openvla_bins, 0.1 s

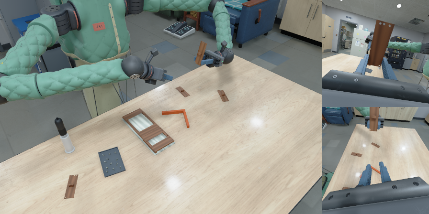R 28 -131 1091, 65 9 75, 72 22 -65, 23. L 190 -229 1206, -77 22 -60, -62 -50 60, 38. Base. Camera 1693, -2 -76 -65

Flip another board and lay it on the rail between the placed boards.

134 121 130 116 130 107 54 128 128 128 128 128 128 81 128 128 128
